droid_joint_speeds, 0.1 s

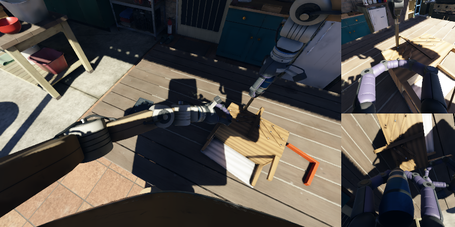R joints 116 27 -131 76 -69 29 16, 467 -331 272, -2 -2 -100, -50 86 -1, 23, tips 0 -21 145, 0 19 145. L joints 49 -11 -76 57 -14 -8 134, 432 -239 192, 32 -87 -38, -94 -34 0, 0, tips 0 7 130, 0 -6 131. Torso joints 573. Base. Head 0 55. Camera 90 -2 672, 57 0 -82, 0 -100 0

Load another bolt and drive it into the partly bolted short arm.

[0.15, -0.03, 0.01, -0.02, -0.13, 0.12, -0.05, 0.94, 0.000, 0.000, 0.000, 0.000, 0.000, 0.000, -0.01, 0.01, 0.00, 0.03, 0.00, -0.01, 0.00, 1.00, 0.000, 0.000, 0.000, 0.000, 0.000, 0.000, 0.001, 0.000, 0.000, 0.00, 0.00, 0.00]
